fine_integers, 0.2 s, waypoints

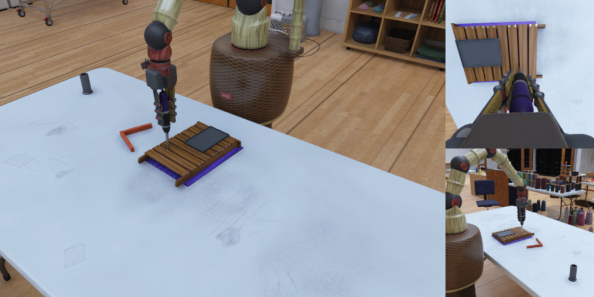R 639 65 168, 3 2 -100, 100 -7 3, 29. Base. Camera 1415 891 828, -65 -49 -58, -60 80 0
63858,6539,16837,22888,21387,512,2915,0,0,0

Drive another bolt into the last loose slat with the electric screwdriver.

63757,6439,16575,22964,21385,472,0,-4,-70,-3
